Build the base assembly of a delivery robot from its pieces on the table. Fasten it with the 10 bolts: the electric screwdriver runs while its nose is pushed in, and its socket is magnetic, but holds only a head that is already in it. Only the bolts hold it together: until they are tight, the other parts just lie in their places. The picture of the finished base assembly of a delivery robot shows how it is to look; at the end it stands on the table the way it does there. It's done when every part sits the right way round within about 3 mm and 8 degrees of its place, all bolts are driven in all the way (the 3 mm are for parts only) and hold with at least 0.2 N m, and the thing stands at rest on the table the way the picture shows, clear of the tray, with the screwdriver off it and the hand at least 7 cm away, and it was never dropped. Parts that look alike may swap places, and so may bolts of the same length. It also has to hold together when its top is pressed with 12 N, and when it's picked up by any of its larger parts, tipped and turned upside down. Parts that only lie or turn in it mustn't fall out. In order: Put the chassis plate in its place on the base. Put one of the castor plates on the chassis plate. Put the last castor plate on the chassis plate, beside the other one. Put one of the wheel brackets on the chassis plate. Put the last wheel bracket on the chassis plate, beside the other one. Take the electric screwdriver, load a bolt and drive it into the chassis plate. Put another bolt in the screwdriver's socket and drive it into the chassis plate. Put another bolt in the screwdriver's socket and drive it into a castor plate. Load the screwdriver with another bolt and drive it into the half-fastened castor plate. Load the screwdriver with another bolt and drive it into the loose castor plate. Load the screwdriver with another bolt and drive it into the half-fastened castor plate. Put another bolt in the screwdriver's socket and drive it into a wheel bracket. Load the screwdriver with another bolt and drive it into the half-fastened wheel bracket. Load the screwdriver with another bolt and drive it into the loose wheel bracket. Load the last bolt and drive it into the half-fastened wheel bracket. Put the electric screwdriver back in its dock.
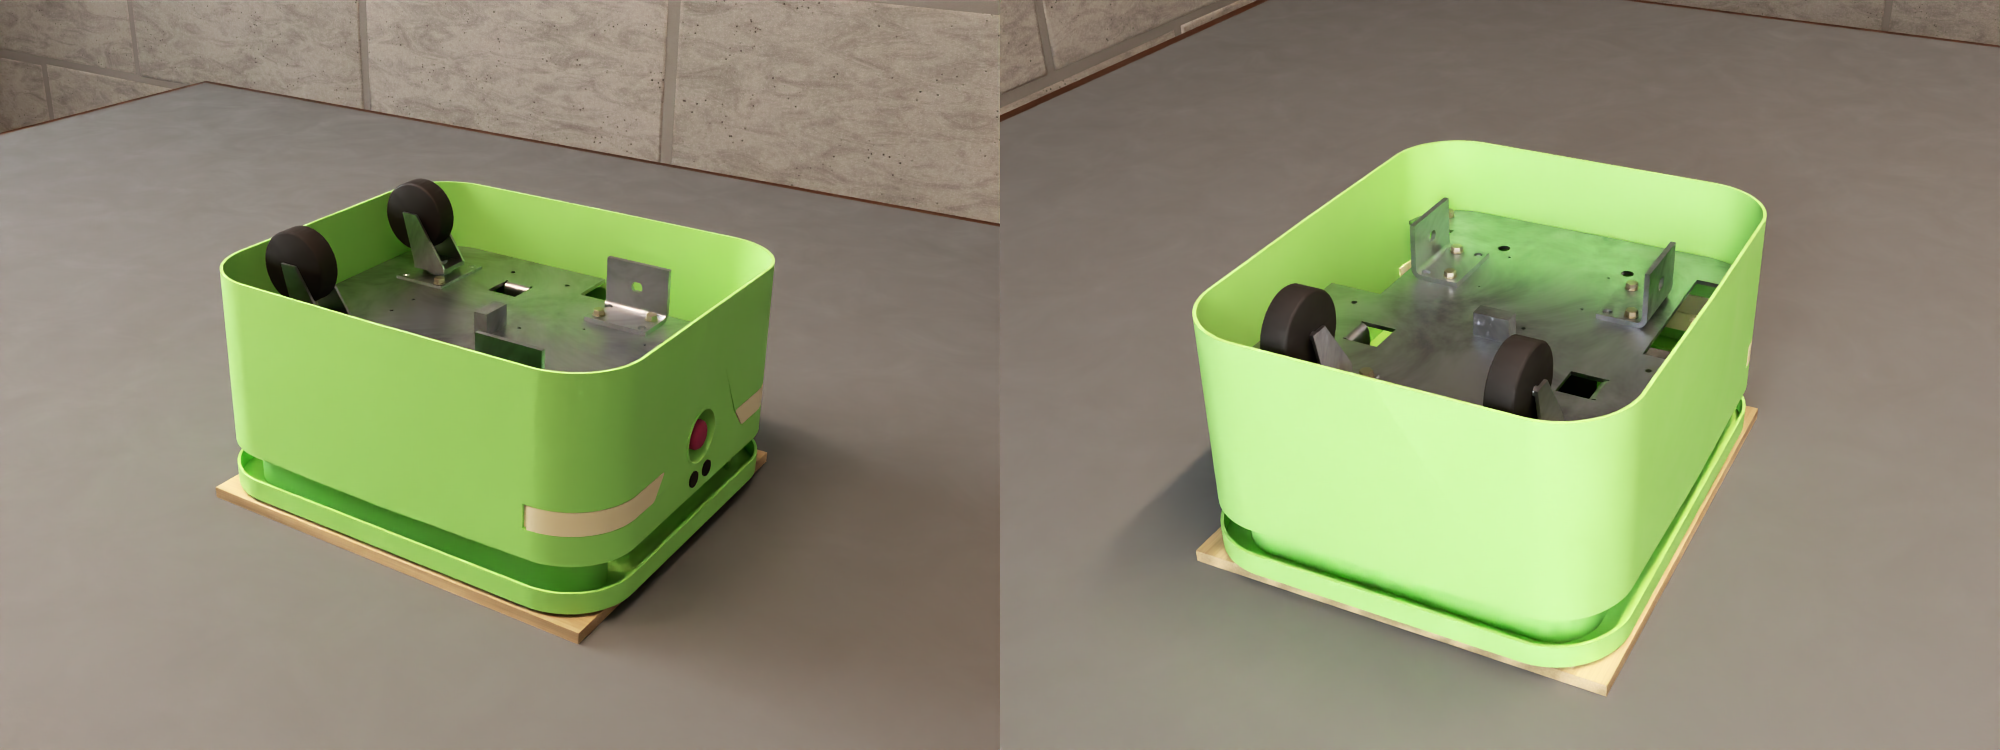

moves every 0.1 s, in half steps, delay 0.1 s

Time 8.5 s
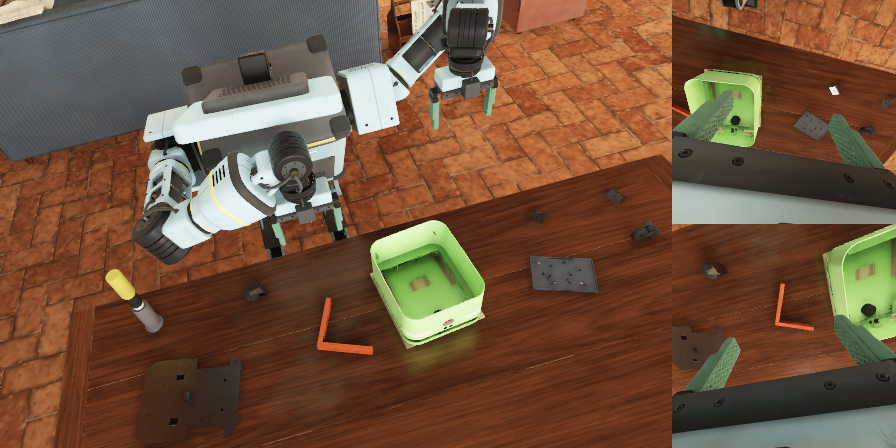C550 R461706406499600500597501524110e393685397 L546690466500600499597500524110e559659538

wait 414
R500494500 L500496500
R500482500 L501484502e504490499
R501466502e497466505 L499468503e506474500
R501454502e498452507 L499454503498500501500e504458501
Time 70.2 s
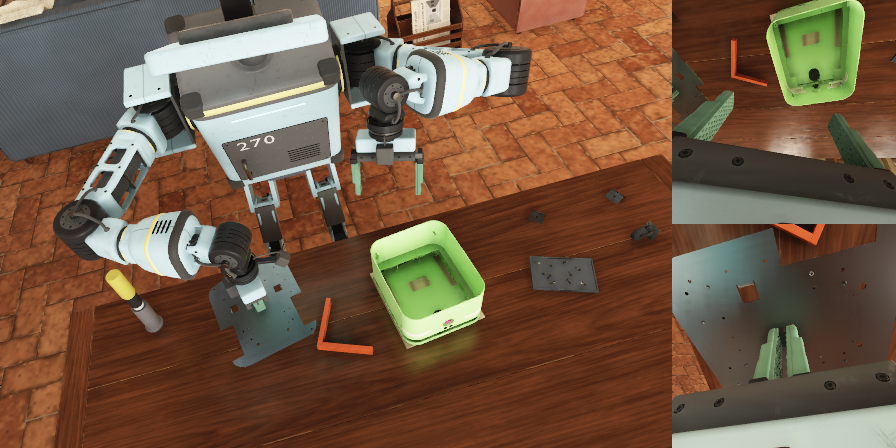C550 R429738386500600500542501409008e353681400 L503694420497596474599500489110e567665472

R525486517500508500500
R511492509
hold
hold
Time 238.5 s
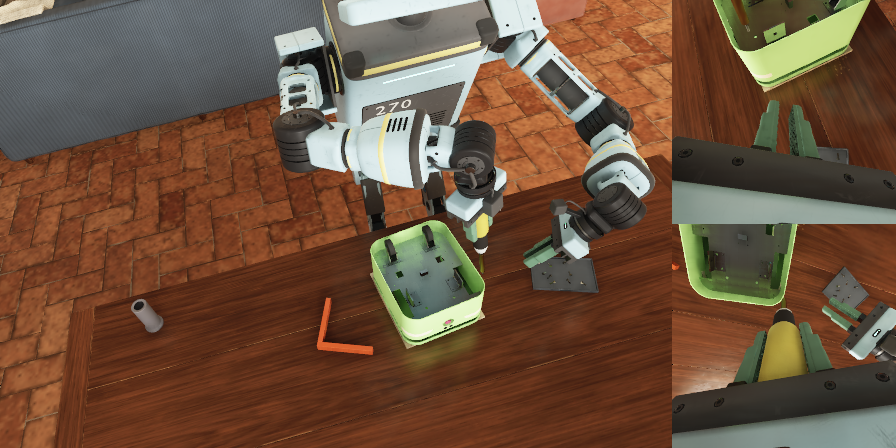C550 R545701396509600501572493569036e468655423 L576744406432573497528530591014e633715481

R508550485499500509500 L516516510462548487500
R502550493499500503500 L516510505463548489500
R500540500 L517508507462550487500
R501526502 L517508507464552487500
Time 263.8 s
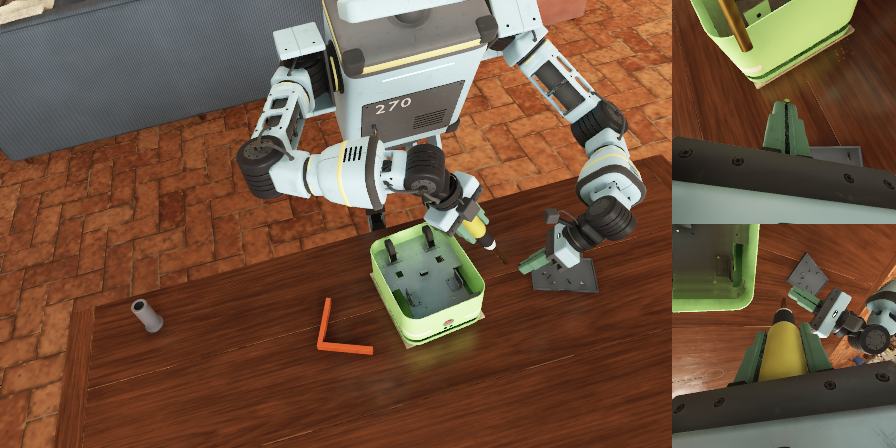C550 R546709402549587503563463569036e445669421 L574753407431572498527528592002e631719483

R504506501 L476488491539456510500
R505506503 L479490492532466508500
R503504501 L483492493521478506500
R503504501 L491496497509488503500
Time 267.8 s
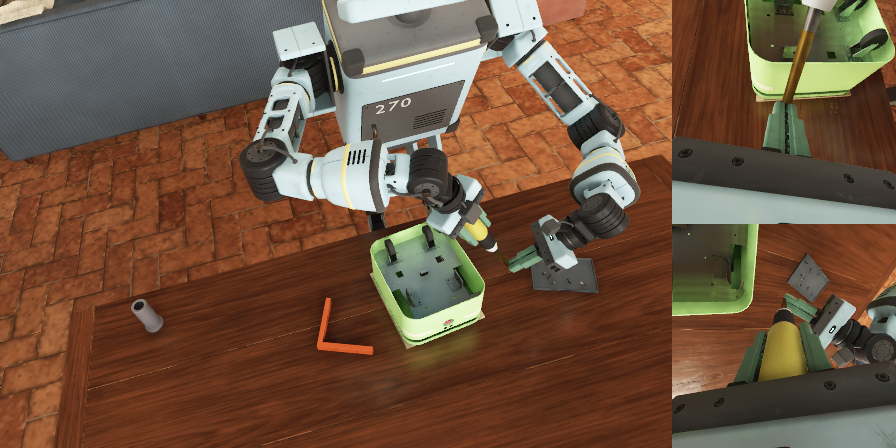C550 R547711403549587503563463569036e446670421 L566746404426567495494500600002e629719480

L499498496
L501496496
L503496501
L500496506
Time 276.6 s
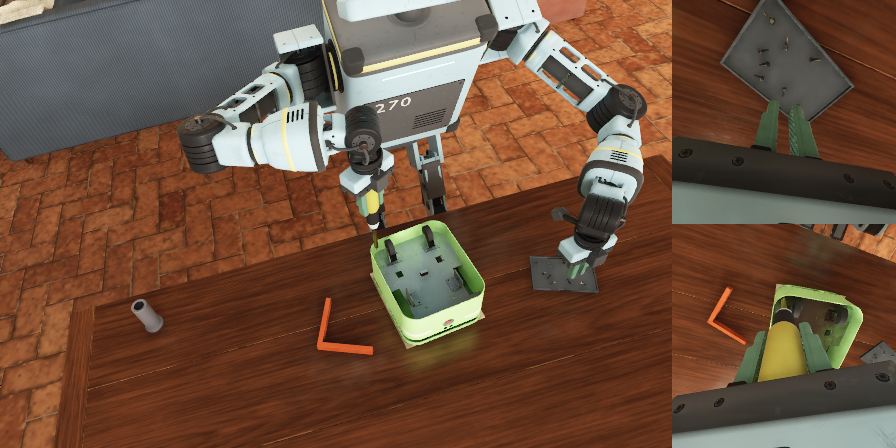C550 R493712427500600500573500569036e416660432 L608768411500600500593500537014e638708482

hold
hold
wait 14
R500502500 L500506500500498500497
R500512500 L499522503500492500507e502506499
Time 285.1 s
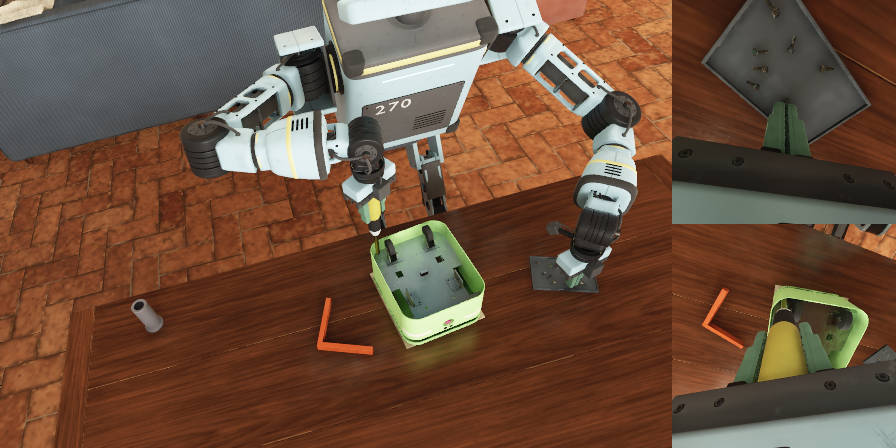C550 R493719427500600500573500569036e416663432 L609779411500600500590500544002e636712482

hold
hold
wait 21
R496502495
R496500493
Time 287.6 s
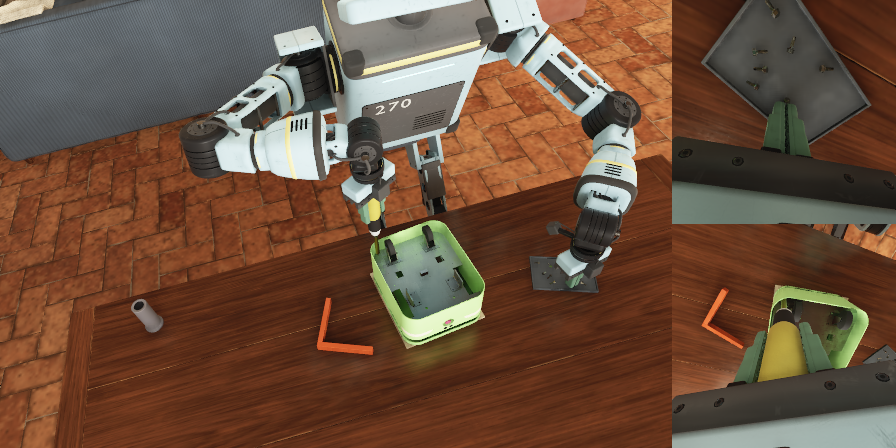C550 R493719427500600500573500569036e416663432 L609779411500600500590500544002e636712482

R496500495
hold
R500502500
R501504502
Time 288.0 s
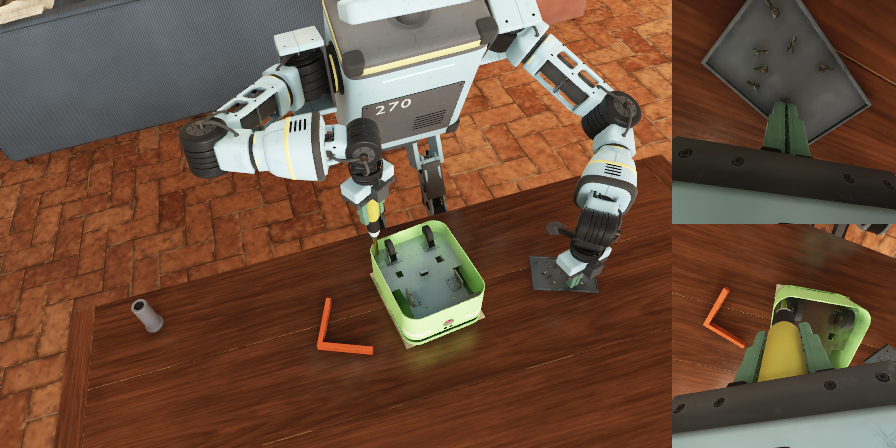C550 R493719426500600500573500569036e416663432 L609779411500600500590500544002e636712482

hold
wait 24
R501500502
hold
R504500505
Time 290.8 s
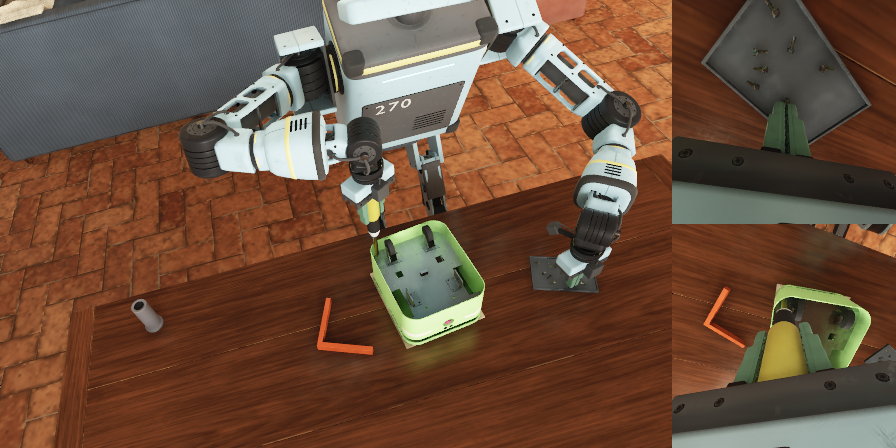C550 R493719426500600500573501569036e416663432 L609779411500600500590500544002e636712482

R504500507
R504500505
hold
R499500498
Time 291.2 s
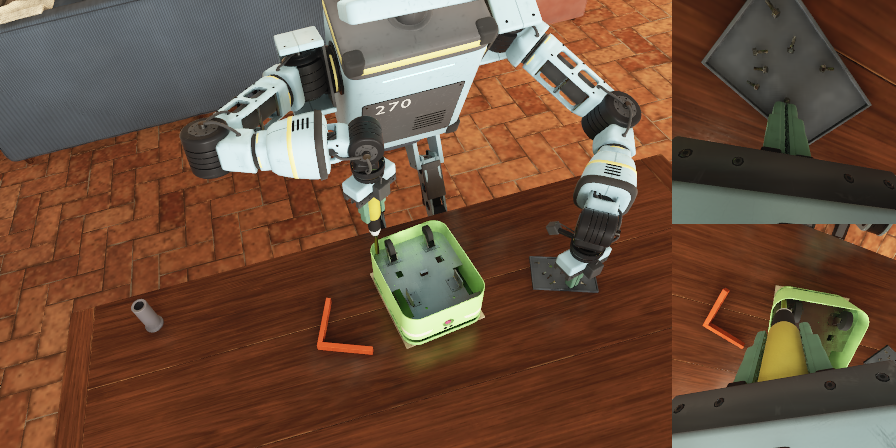C550 R493719427499600500573501569036e416663432 L609779411500600500590500544002e636712482

hold
R499500498
hold
hold
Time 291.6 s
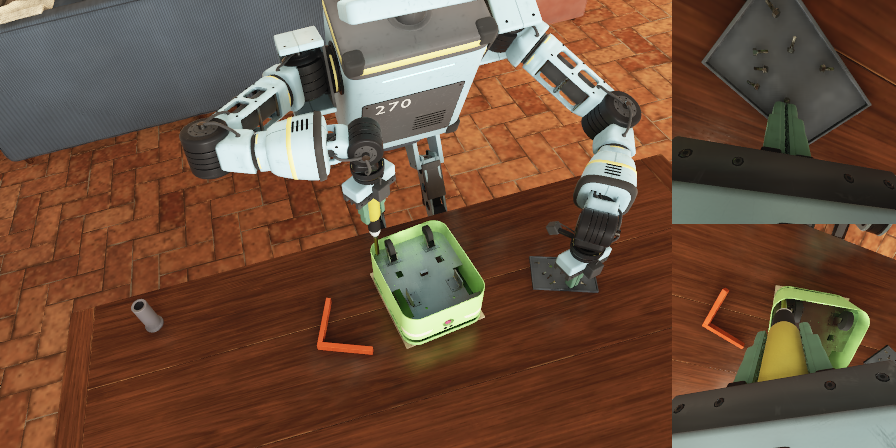C550 R493719427500600500573500569036e416663432 L609779411500600500590500544002e636712482

hold
hold
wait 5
R501504496
R503508495
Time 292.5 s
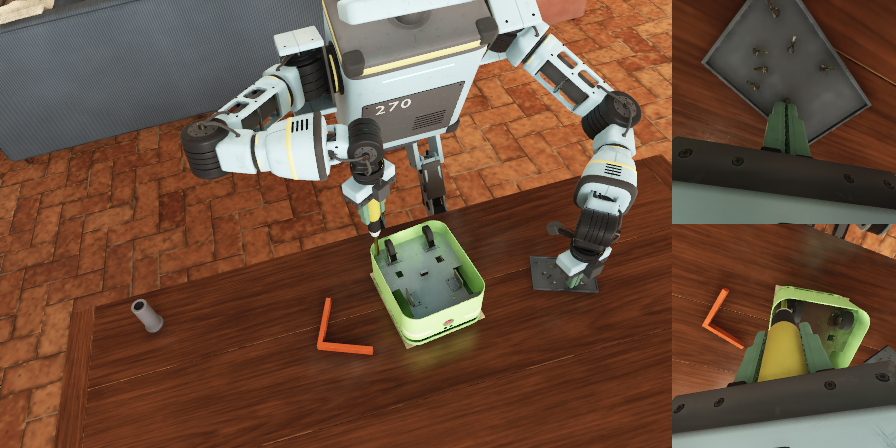C550 R493719427500600500573500569036e416663432 L609779411500600500590500544002e636712482

R503504501
R502504508
R497502503
R493502498
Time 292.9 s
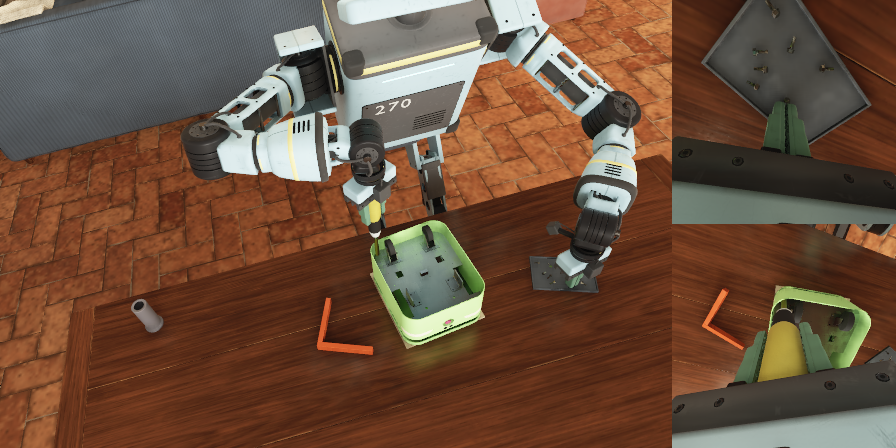C550 R493720427499600500573501569036e417663431 L609779411500600500590500544002e636712482

R499502496
R507502496
R506502498
R501504502
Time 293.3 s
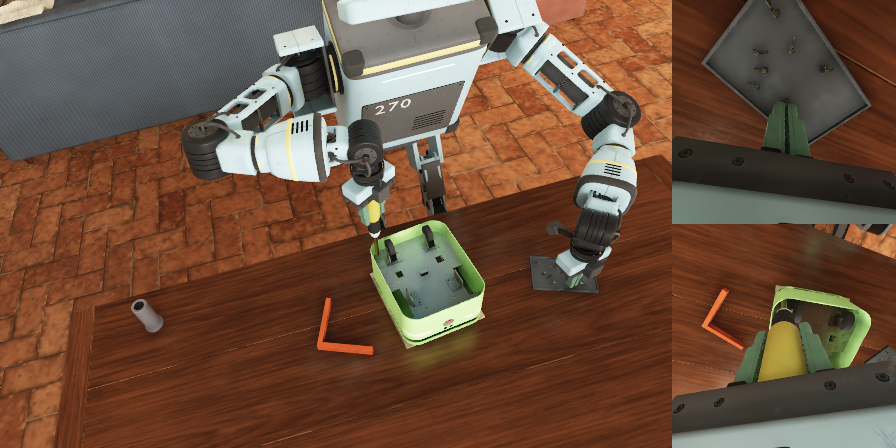C550 R493720426499600501573500569036e417664431 L608779411500600500590500544002e636712482

R497506503
R498510501
R500512500
R500512500
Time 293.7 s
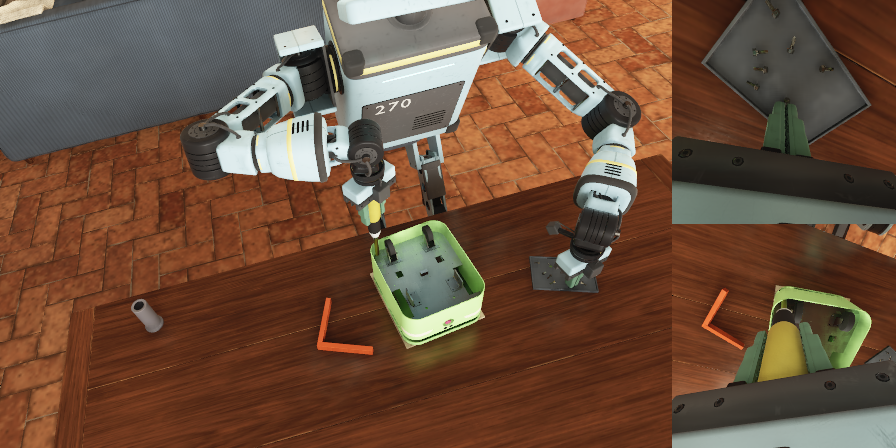C550 R493720427499600500573500569036e416664431 L609779411500600500590500544002e636712482

R500510500
hold
R499510498
hold
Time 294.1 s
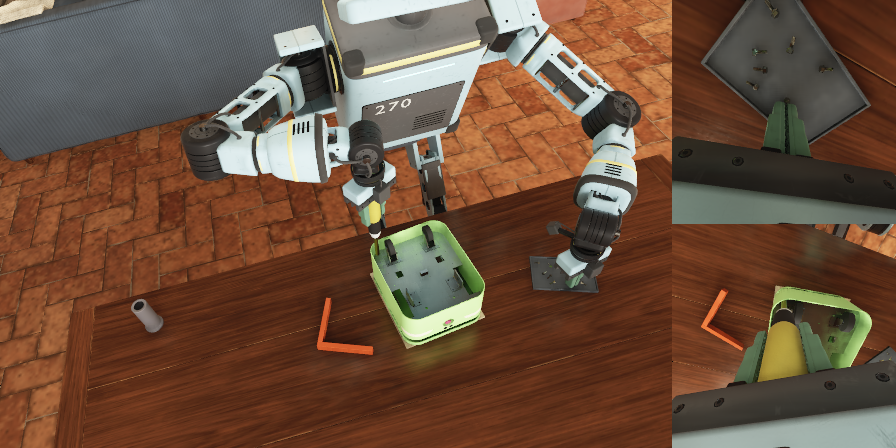C550 R493721427499600500573501569036e416664431 L609779411500600500590500544002e636712482

hold
R499512498497502499500
R502512499
hold
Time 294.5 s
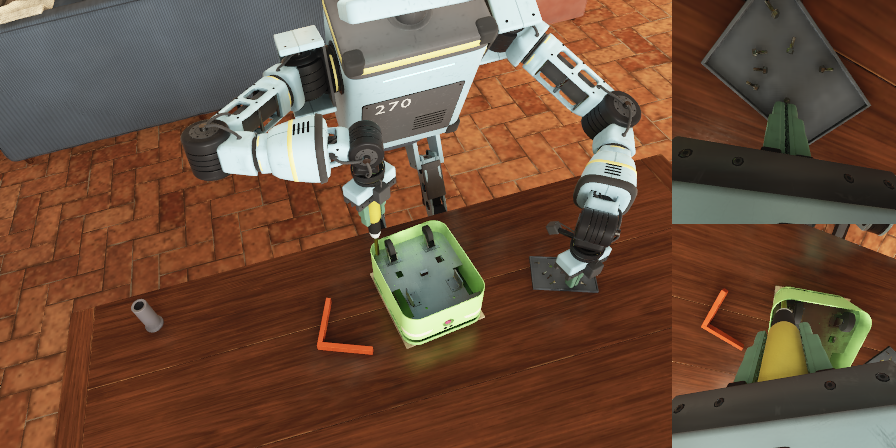C550 R493721427499600500573500568036e416664431 L609779411500600500590500544002e636712482

R501512502
hold
R498514501
R497514499499502498500
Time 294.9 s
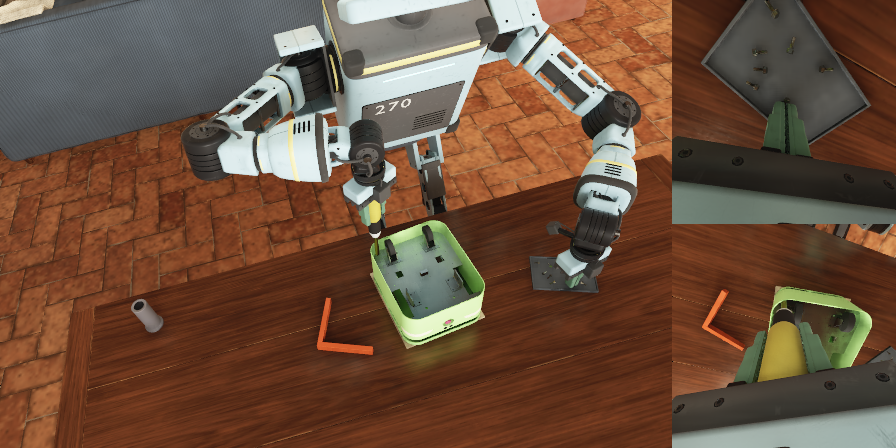C550 R493721427499600500573501568036e417664431 L609779411500600500590500544002e636712482

R497514497
R499514496
R501514496
R503514497
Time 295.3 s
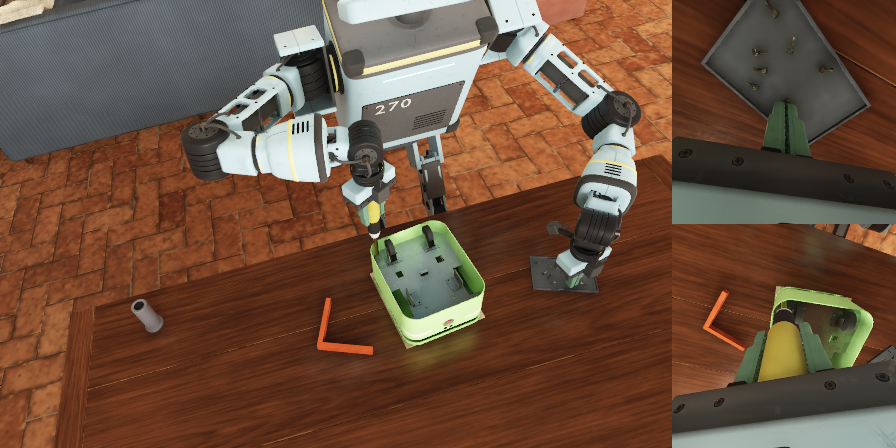C550 R493721427499600500574501567036e416664432 L609779411500600500590500544002e636712482

R502514499
R504514501
R503514503
R499514504501502497500
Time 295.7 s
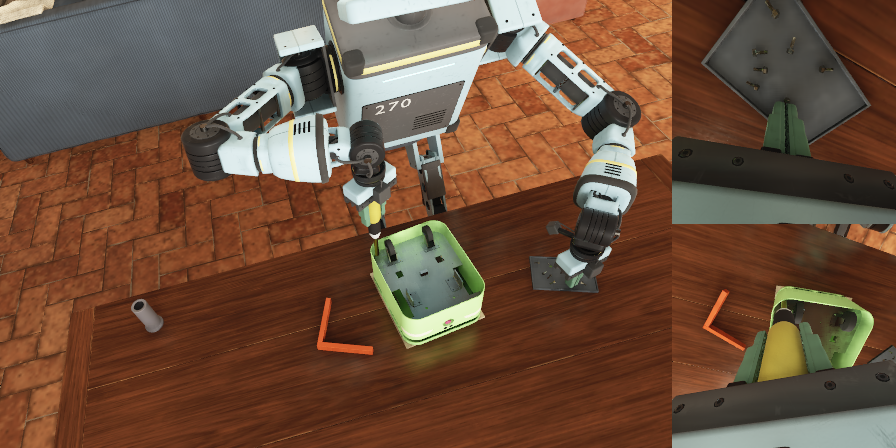C550 R493721427498600499574502567036e417664431 L609779411500600500590500544002e636712482

R497514503
R496514501
R497514499
hold
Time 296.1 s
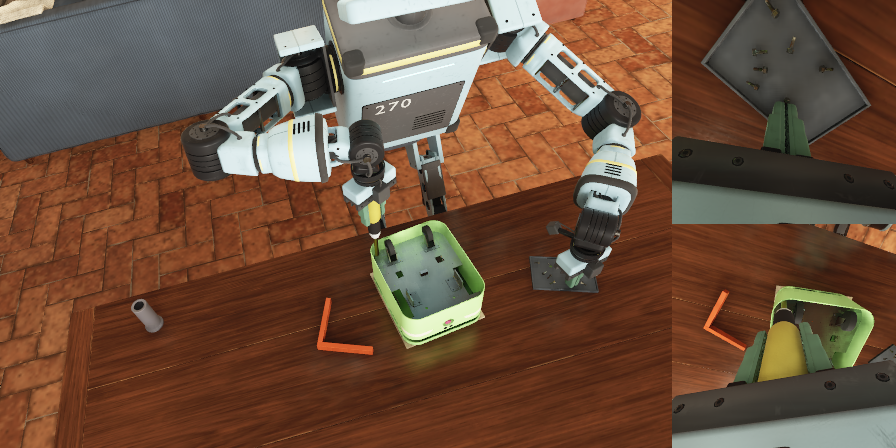C550 R493721427499600499574501567036e416664431 L609779411500600500590500544002e636712482

hold
R500514500
hold
R500514500499502498500
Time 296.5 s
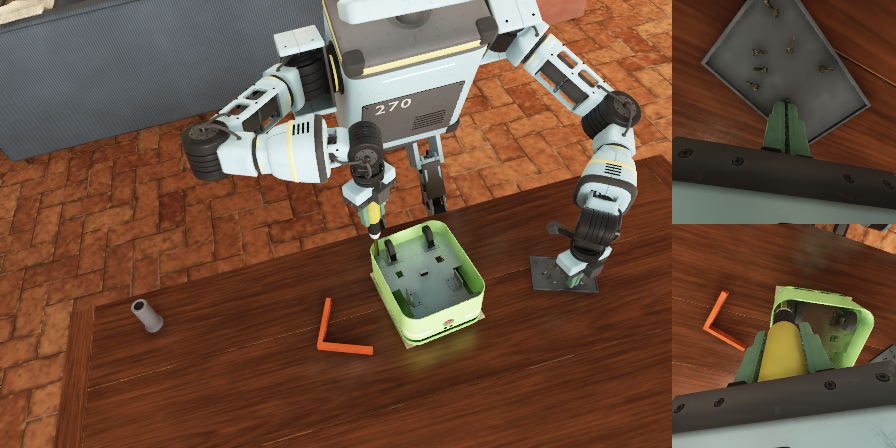C550 R493721427499600500574501567036e416665431 L609779411500600500590500544002e636712482

hold
hold
hold
hold
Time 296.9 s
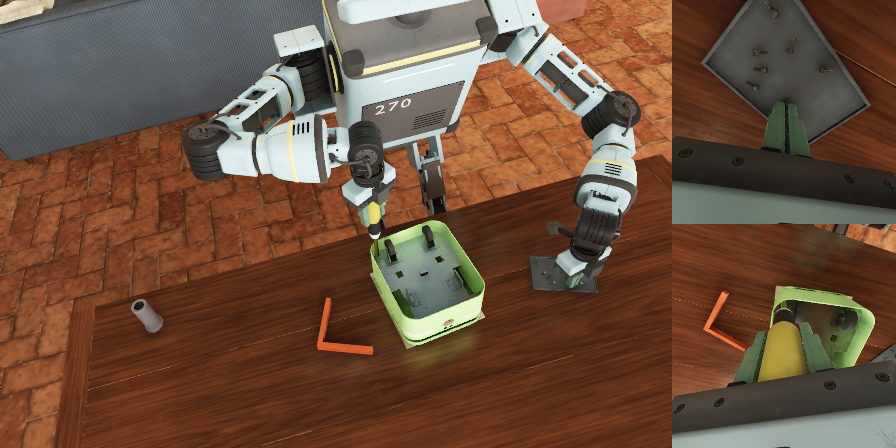C550 R493722427499600500575501566036e416665431 L609779411500600500590500544002e636712482

hold
R502514499
hold
hold
